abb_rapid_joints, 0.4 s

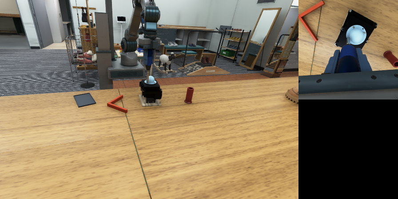R joints 74 28 -22 86 11 68 -32, 66 -543 245, 0 -1 -100, 91 41 0, 33. Torso joints 454. Base. Camera -184 -1333 458, 28 84 -47, 95 -29 6
MoveAbsJ [73.7,28.1,-22.3,85.7,11.2,68.1,-31.9], vmax, fine, tool0;
g_MoveTo 33.2;
Set_torso [453.6];
Set_base [0.0,0.0,0.0];

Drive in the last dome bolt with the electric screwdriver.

MoveAbsJ [73.7,28.2,-22.3,85.6,11.2,68.2,-31.9], vmax, fine, tool0;
g_MoveTo 0.0;
Set_base [0.1,-0.1,0.0];
